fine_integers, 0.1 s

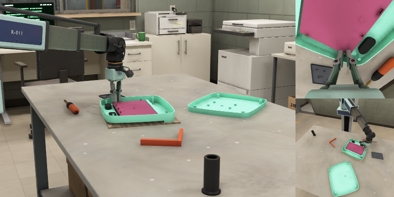R 661 453 45, 0 0 -100, -93 -37 0, 8. Base. Camera 56 -1239 473, 40 89 -23, 91 -41 -1
66133,45297,4485,-25966,17678,49,797,0,0,0

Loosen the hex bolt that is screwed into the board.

66076,45417,4483,-20652,23547,20,900,-1,-6,-4
